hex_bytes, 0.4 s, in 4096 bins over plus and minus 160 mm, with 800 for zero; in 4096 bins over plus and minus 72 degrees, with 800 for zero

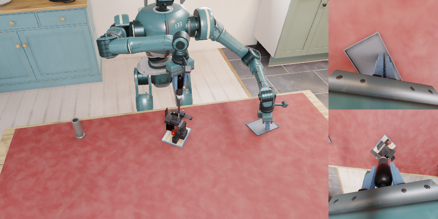R 58 699 920, 0 100 0, -87 0 -50, 34. L 530 1012 961, 25 97 -7, -25 0 -97, 3. Base. Camera 1029, -1 68 74, 100 1 0

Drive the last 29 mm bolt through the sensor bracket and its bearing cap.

800800800800800800FFF7FF802800800800800FFF800800800
